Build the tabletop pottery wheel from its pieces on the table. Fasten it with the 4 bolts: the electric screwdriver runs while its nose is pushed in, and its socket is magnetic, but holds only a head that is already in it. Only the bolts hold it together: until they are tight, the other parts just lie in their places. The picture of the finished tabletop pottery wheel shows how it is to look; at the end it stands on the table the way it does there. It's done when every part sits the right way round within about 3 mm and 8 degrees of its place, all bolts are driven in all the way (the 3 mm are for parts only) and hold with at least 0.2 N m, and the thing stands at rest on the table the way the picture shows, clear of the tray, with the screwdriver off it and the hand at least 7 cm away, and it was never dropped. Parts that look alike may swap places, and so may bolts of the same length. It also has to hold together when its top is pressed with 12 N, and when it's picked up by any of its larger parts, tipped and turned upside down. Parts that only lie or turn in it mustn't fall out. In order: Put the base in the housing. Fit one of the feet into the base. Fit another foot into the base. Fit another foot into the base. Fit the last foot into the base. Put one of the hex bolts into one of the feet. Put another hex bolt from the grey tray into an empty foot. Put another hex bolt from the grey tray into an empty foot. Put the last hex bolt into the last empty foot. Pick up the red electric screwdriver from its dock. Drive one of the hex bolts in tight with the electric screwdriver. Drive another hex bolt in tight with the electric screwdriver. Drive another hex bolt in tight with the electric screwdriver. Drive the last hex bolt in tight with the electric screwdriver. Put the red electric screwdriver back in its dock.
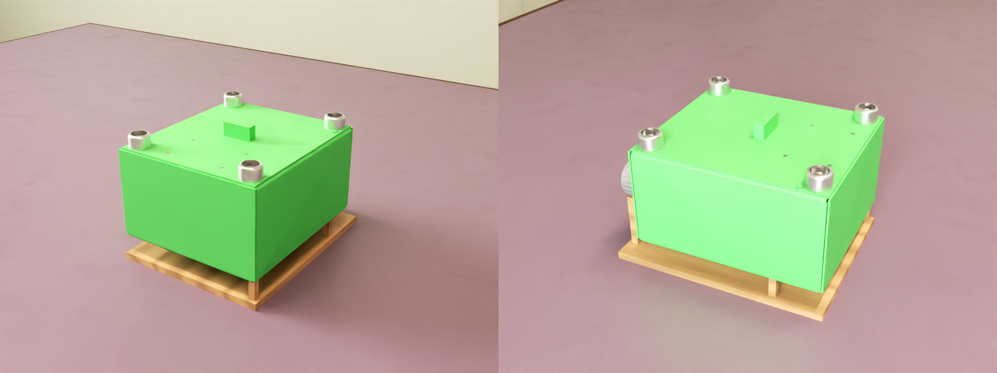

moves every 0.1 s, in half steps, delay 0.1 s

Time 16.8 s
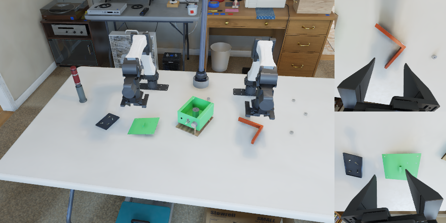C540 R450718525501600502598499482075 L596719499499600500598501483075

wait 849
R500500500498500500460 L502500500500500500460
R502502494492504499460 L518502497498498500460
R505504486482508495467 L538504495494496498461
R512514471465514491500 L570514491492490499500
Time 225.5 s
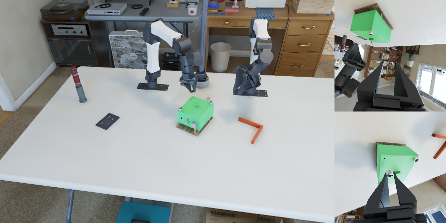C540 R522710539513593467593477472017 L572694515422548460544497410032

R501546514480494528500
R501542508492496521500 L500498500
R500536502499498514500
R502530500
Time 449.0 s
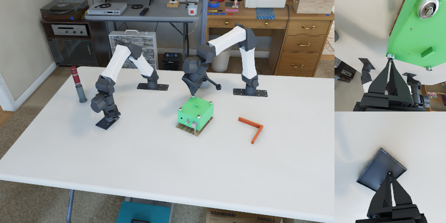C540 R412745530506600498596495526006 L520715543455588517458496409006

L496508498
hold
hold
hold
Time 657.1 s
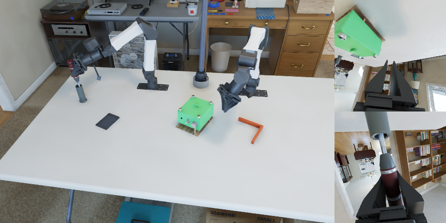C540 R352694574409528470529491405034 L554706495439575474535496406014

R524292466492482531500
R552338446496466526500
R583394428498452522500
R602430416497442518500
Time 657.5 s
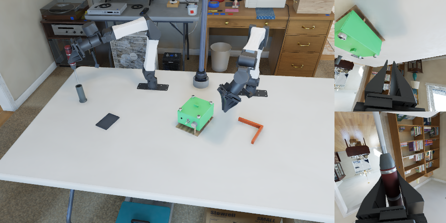C540 R357674569412525460540492409033 L554706495439575474535496406014

R610440412496438520500
R612444411494440521500
R612448409494442521500
R612452409492446521500
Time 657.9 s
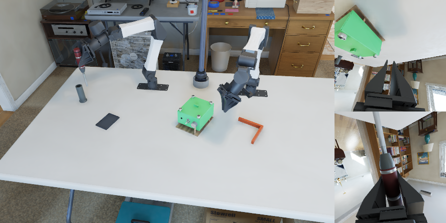C540 R376673554431526433568492427033 L554706495439575474535496406014

R612454411491448519500
R612456415491450519500
R614454419489452519500
R617454423487454519500
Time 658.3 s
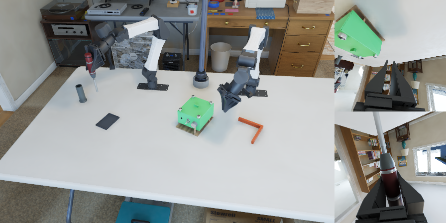C540 R395674540453526415586492450034 L554706495439575474535496406014

R621454425487454517500
R621454429487456515500
R619454435485460515500
R620452441483460513500
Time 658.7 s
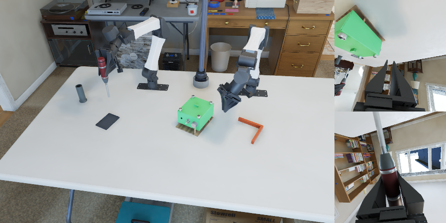C540 R415674528476525406596492473034 L554706495439575474535496406014

R620448445481460513500
R619446449479460514500
R625446453477460514500
R629450456477460512500
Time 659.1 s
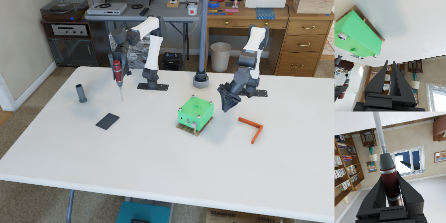C540 R436675520499525403600492497034 L554706495439575474535496406014

R633454458479460508500
R638452464477458508500
R640442471475454508500
R639438480475452508500
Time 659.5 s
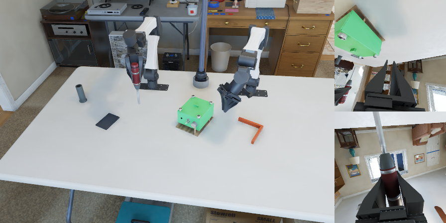C540 R459675515522524405597493521034 L554706495439575474535496406014

R635436484472450506500
R635428488470450504500
R638424492468446502500
R642424495466444501500
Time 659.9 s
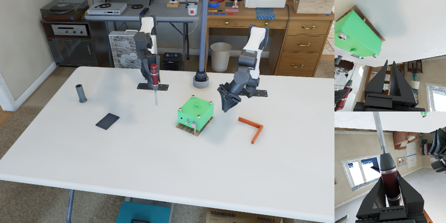C540 R482676515547524415588492547034 L554706495439575474535496406014

R640428496466442501500
R622438497470448498500
R596448493474456498500
R565456489476468498500
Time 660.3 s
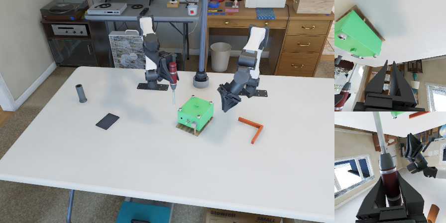C540 R503676516571522433569494572033 L554706495439575474535496406014

R539460483478480498500
R521458480480490496500
R513448481478494496500
R511440485
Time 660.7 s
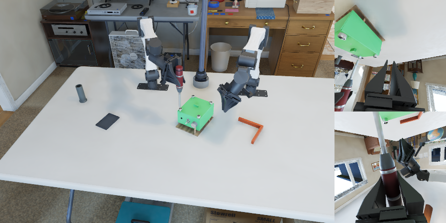C540 R508680515577524441562492578034 L554706495439575474535496406014

hold
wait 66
R507440487475496494500
R503442486479498494500
R503442484
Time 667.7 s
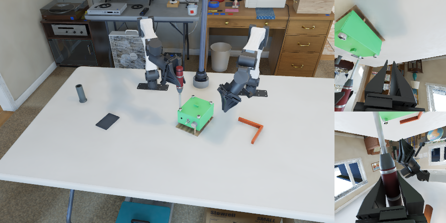C540 R508680515577524441562491578033 L554706495439575474535496406014

R505442484480498496500
R505442484
hold
hold
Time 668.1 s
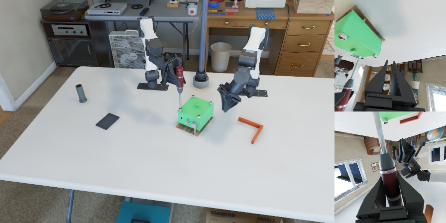C540 R508680514577524441562491578033 L555706495439575474535496406014

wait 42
R503444488
hold
hold
hold
hold
hold
hold
hold
hold
hold
hold
hold
hold
hold
hold
hold
hold
hold
hold
hold
hold
hold
hold
hold
hold
hold
R503446488
R503456488482498495500
R503466488484498497500
R503472488
R503472488484496499500
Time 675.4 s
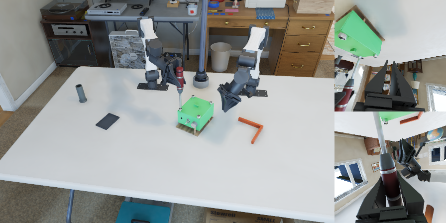C540 R508681514577525441562490578033 L555706495439575474535496406014

R505472488
R505472490
R502468494486498497500
R500470498
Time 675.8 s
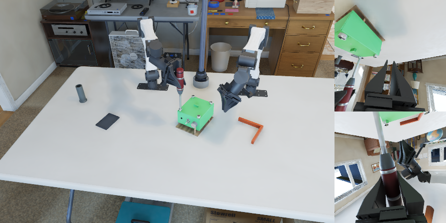C540 R509681514577525442562491578033 L555706495439575474535496406014

R504470498488500497500
R506470498490500495500
R504474498493500492500
R506476498
